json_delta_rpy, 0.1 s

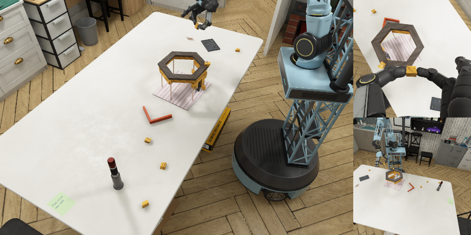R 655 -129 365, 41 25 -88, 58 -81 4, 21, tips 0 -25 158, 30 110 168, 0 19 160, -30 111 168. Base. Camera 581 1306 1154, 9 -67 -73, -99 -13 0

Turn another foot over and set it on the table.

{"arm": {"position": {"x": 0.3, "y": -0.4, "z": -6.1}, "rotation": {"roll": 2.0, "pitch": -2.5, "yaw": 2.0}, "grip": 0.04}}
